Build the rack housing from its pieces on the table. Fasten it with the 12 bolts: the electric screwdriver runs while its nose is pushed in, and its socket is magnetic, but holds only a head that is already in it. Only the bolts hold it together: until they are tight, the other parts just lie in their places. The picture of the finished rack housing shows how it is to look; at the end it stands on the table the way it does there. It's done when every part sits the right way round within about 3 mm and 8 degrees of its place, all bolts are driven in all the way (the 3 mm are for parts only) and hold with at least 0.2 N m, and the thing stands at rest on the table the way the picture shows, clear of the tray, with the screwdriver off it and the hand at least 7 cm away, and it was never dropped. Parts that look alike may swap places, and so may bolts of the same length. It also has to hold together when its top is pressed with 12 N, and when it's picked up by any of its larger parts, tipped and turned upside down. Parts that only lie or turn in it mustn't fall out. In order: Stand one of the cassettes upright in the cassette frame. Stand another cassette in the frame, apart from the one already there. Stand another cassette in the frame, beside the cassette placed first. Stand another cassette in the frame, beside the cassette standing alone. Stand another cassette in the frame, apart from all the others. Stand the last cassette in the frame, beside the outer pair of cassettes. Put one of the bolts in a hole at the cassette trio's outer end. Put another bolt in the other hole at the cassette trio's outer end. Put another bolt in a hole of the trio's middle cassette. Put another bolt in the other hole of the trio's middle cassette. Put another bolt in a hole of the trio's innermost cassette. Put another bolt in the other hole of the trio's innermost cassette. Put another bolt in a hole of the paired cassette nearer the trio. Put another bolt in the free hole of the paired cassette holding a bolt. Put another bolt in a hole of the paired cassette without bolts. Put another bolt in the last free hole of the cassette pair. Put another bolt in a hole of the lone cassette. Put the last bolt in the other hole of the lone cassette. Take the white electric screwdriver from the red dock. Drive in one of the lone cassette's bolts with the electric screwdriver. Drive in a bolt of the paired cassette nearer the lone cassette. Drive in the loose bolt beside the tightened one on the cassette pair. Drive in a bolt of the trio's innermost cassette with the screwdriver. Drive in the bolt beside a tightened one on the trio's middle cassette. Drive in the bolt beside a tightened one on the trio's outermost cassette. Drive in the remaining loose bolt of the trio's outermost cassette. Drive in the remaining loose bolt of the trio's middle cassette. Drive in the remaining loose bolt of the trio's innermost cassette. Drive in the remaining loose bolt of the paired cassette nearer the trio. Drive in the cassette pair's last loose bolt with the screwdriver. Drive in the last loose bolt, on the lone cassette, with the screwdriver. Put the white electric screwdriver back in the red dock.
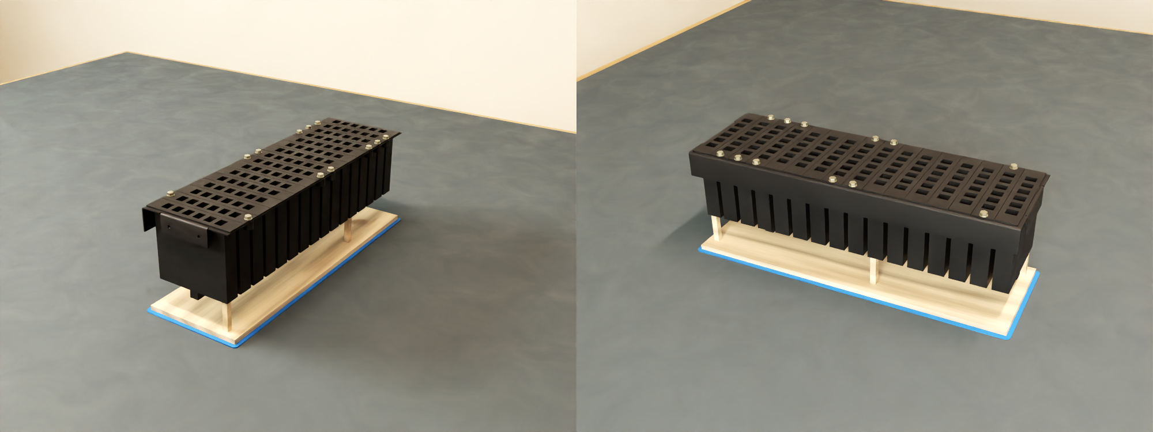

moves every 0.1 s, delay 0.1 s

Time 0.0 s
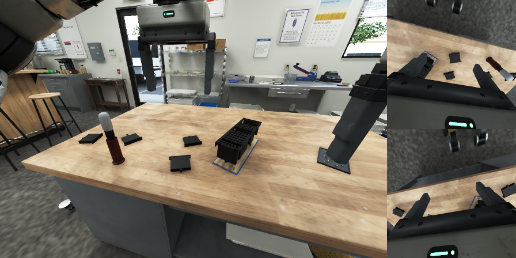C527 R558526278500600500403501524110e614505248 L493513319500600501403500525110e431491300

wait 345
R500496500 L500496500
R500490500e500490500 L500490500e500490500
R500482500e501481500 L500482500e499481500
R500476500e501474500 L500476500e499474501
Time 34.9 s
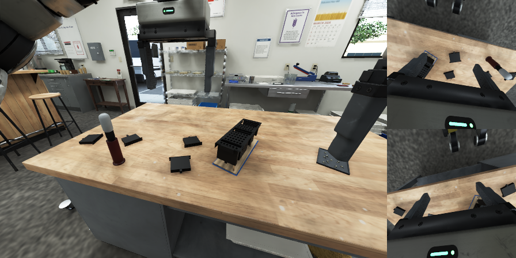C527 R558525278500600500403501524110e614506248 L493513319500600501403500525110e431492300

R500472500e501471500 L500472500e499471501
R500469500e501468500 L500469500e499468501
R500468500e501466501 L500468500e498466502
R500470500e503467502 L500469500e497466504
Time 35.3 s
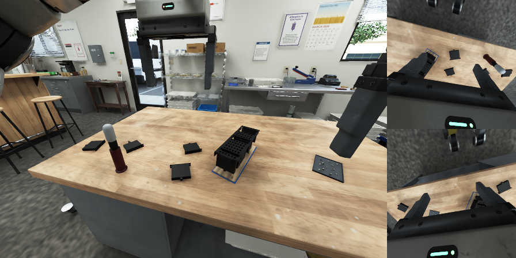C527 R558523278500600500403501524110e613504248 L493511319500600501403500525110e432491299

R500473500e504470503 L500473500e496469506
R500479500e505475504 L501479500e495473507
R500487500e505482504 L501487500e495480507
R500495500 L500494500e495489507
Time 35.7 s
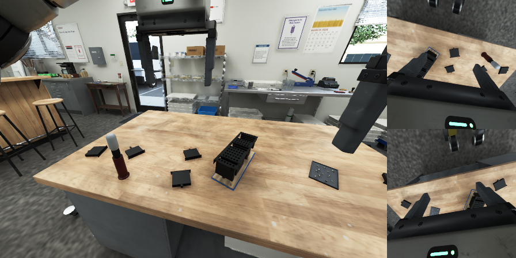C527 R558523278501600500403501524110e613503247 L493510319500600501403500525110e432490299

hold
hold
hold
hold
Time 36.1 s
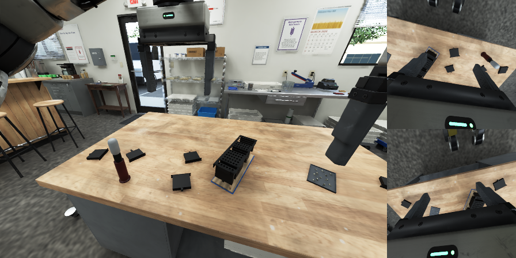C527 R558526278500600500403501524110e614504248 L493514319500600501403500525110e431492300

hold
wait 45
R501501500501501500500
R504504502502503500500
R510508503504507500500e508503486
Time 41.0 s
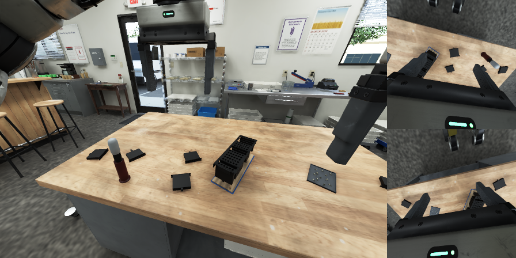C527 R558526278500600500403500525110e614504247 L493513319500600501403500525110e431492300

R517513505507511501500e513503474
R523517506510516501500e517508466
R529524508513520502500
R534528509516523502500
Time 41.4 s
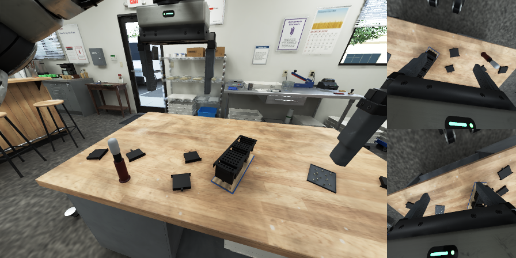C527 R564531280500600510408497539110e619506238 L493513319500600501403500525110e431492300

R537529509516525502500
R536527509515524501500
R531522509513520501500
R524517507510515501500
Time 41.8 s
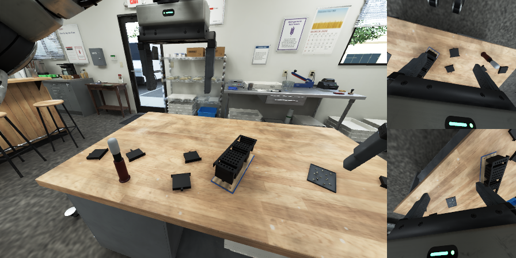C527 R579543284505595531427482566110e626519223 L493513319500600501403500525110e431491300

R516512504507510500500
R509507502504506500500
R504502501502503500500
R501500500
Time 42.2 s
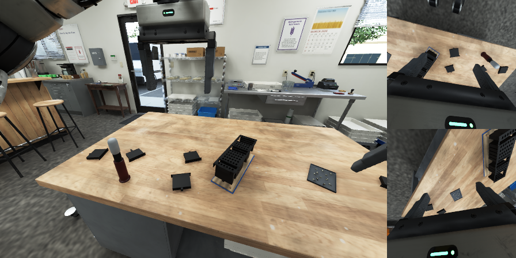C527 R587549286510591540439473575110e628526216 L493513319500600501403500525110e431491300

hold
hold
hold
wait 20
B500500503
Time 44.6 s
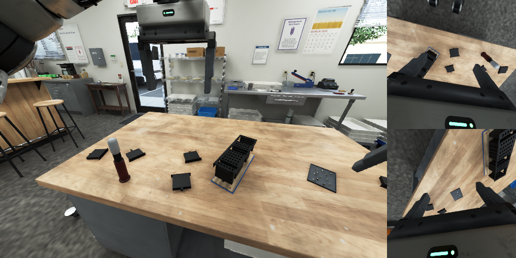C527 R587549286510591541440473575110e628526216 L493513319500600501403500525110e431491300

R498500503500499500500 L497500500500499500500 B500500512
R493500509500497500500 L490500500500497500500 B500500526
R488500514500495500500 L483500499500495500500e484499495 B500500540
R485500517500495500500 L480500499500495500500 B500500552
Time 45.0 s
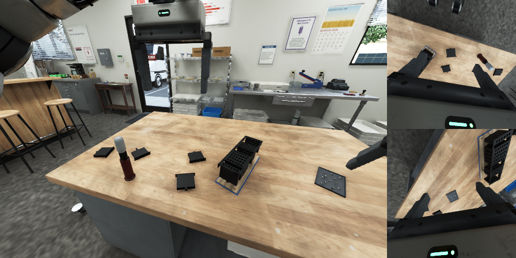C527 R585549289509591541438473574110e628525216 L490513319500600501402500522110e431492301

R485500517500495500500 L480500498500495500500e482499492 B500500561
R486501515500495500500e496490516 L482500498500495500500 B500500569
R489500512500495500500 L485500497500495500500 B500500574
R491499509500496500500 L488500497500497500500 B500500577
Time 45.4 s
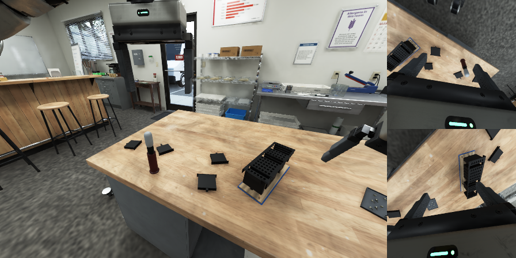C527 R579549295506591541433473569110e627521221 L482513318500600501401500514110e424492299

R494500506 L493500499500498500500 B500500576
B500500573
R502500498 L502500500 B500500568
R505500495501501500500 L506500500500502500500 B500500560
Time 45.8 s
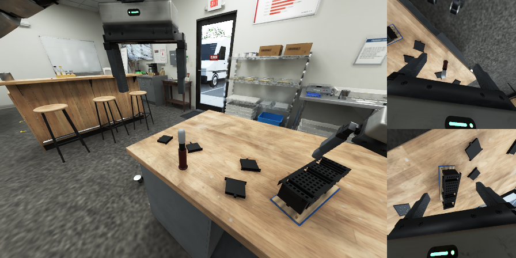C527 R577549297505591541431473567110e626519225 L480513317500600501401500512110e421492298

R508499492501503500500 L510500501500503500500 B500500550
R511500489500504500500 L514500502500504500500 B500500538
R513500486500505500500 L517500502500505500500 B500500525
R515500483500506500500 L520500502500506500500 B501500511
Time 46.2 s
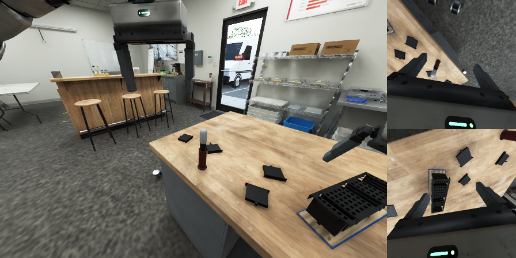C527 R581549294507591541434473570110e627521223 L484513318500600501401500516110e423492298

R515500482500506500500 L521500502500506501500 B509500502
R513501485500505500500 L518500502500505501500 B523500499
R508501492 L512501504500503500500 B538500499
R504501498499501500500 B546500500
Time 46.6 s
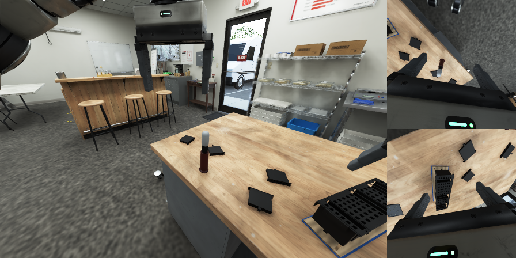C527 R586549287510591541440473575110e628525215 L492513319499600501403499524110e429491298

L502500501 B544500500
L501499499 B533500500
B516500500
R500499497 B503500496
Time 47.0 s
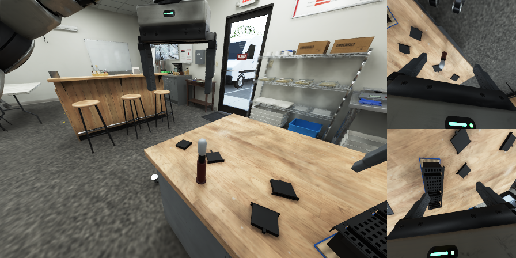C527 R587549286510591540440473575110e628526214 L493513319500600500403500524110e431491298

R502499494500502500500 L503499497500501500500 B497500487
R506500490500503500500 L510500499500503500500 B498500475
R510501487500504500500 L516501501500505500500 B500500464
R512500485500505500500 L517500501500505500500 B500500454
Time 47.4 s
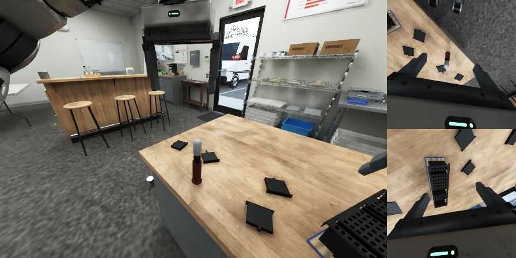C527 R589549284511591540442474577110e628527216 L495513319500600500404500527110e432491299

R511499485500505500500 L517500500500505500500 B500500445
R509500485500504500500 L516500499500504500500 B500500437
R508500487500504500500 L514500499500504500500 B501500430
R507500488500504500500 L512500500500503500500 B501500425
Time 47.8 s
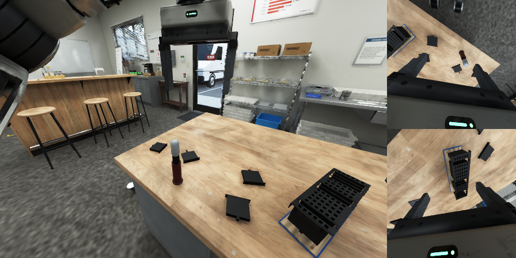C527 R593549278514591539447473581110e628530211 L502513319500600500406500533110e437490299

R506500490500503500500 L510500499501503500500 B500500422
R505500492500502500500 L508500499 B500500420
R503500495 L505500499500502500500 B500500419
R501500497500501499500 L503500500 B500500420
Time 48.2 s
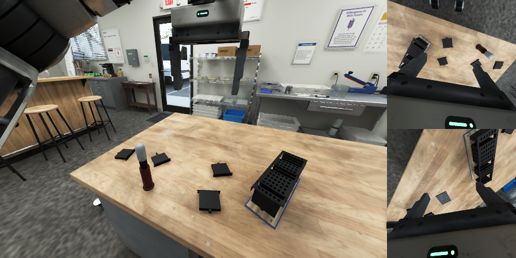C527 R595549274515591539451473583110e628533208 L506513318500600501407499537110e441490300

R500500500 B500500422
R499500502500500500500 L498500500 B500500426
R498500504499499500500 L495500501500498500500 B500500432
R496500507499498500500 L492500501 B500500439
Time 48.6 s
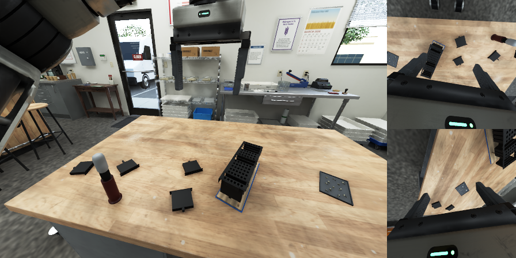C527 R595549274516591539451473583110e628533207 L506513318500600500407499538110e442490300

R494500509500497500500 L490500500500497499500 B500500446
R493500511500496500500 L488500500500497499500 B500500455
R492500512500496500500 L487500501500496500500 B500500466
R491500515500496500500 L485500501500496500500 B500500476
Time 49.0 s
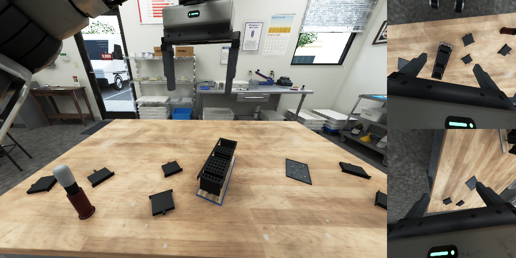C527 R593549278514591539447474580110e628531209 L502513319500600500406500534110e439491301

R489500516500496500500 L483500501500495500500 B500500487
R489500516500495500500 L482500500500495500500
R490500514500495500500 L484500500500495500500
R493500510 L489500499
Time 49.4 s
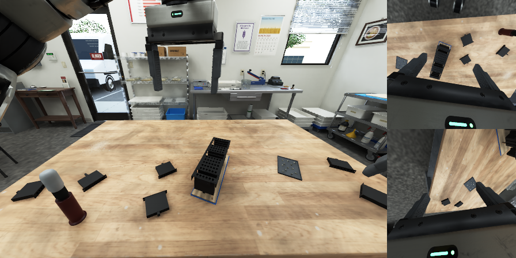C527 R589549284511591540442474577110e628527213 L495513319500600500404500527110e434491301

R496500505501499500500 L494500499
R498500502 L497500500500499500500
R499500500500499500500
R500500500
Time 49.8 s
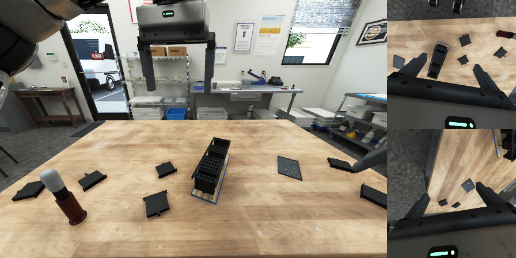C527 R587549286511591541440473576110e628526216 L492513319500600501403500524110e431492301

L501500500
hold
hold
hold
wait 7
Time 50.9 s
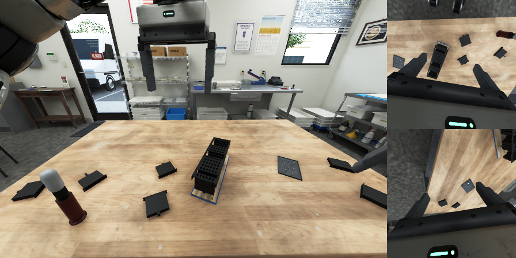C527 R587549286510591540440473575110e628526216 L493513319500600501403500524110e431492301

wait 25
L496502501500498500500
L491505502500497501500e491499497
L483511503500494502500e484496492
L476515504499490503500e478495487
L467520505499486504500e473495483
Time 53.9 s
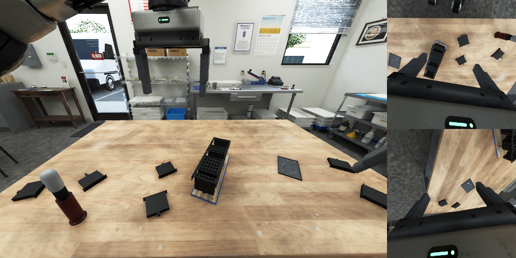C527 R587549286510591540440473575110e628526216 L489516319499600501402499520110e427491299

L460524506499484505500e470495480
L454527507500482506500e468501483
L452528508500481506500
L451529508500481506500
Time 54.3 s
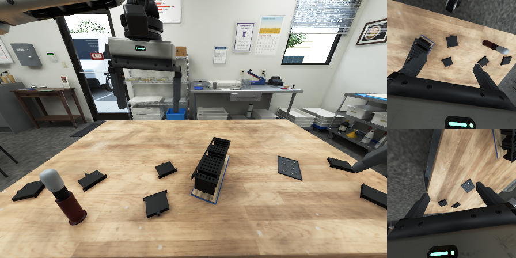C527 R587549286510591541440473575110e628526216 L473525322492600498400492497110e415490292

L450530508500481507500e470518491
L450529508501481507500
L452528507502481507500
L452529507502481507500
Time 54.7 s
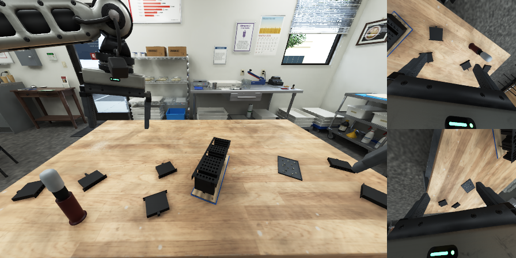C527 R587549286510591540440473575110e628526216 L452538326484599495406483469110e402498288

L451529507502481507500
L451529507503481507500
L451529507503481508500
L451529508503481508500
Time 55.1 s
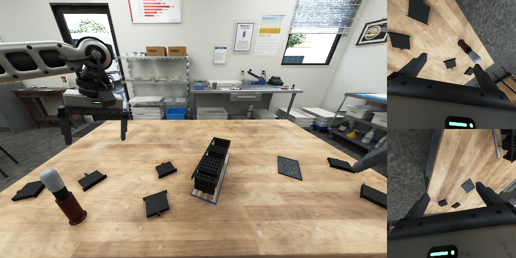C527 R587549286510591540440473575110e628526216 L431550329476597493421476444110e391508284

L451529508504481508500
L452529507505482508500e486519489
L452528507505482508500
L452527507505482508500e490523491
